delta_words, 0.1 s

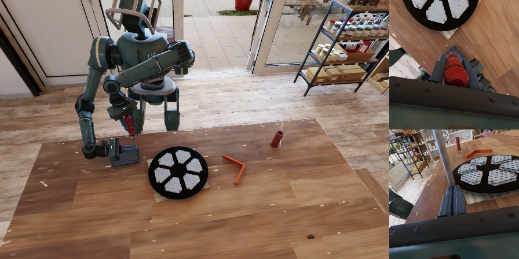R -279 885 633, 97 14 21, 21 0 -98, 2. L -265 711 632, 19 97 -17, -67 0 -74, 30. Base. Camera 983, 3 75 66, 100 -4 0

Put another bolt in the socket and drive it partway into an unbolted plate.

R up 1 tipaway 0 close 1 L left 1 down 1 cw 10 close 30 B500500500
